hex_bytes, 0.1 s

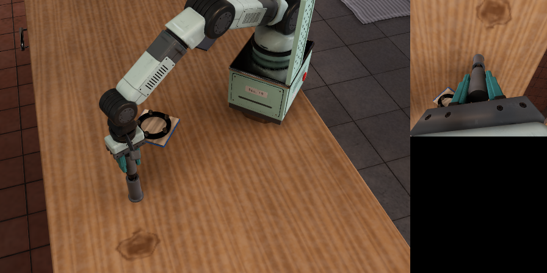R -210 1002 782, 0 100 0, -80 0 -60, 34. Camera 1928, 0 75 66, 100 0 0

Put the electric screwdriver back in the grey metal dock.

7FC805813800800800FFF
